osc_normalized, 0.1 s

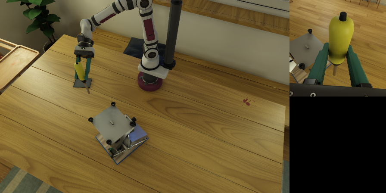R 375 -183 375, 84 28 -47, 32 -95 1, 33. Camera 768 315 1054, -51 -23 -83, -41 91 -1

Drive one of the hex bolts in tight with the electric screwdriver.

[0.003, 0.144, 0.007, -0.002, 0.008, 0.091, 1.00]
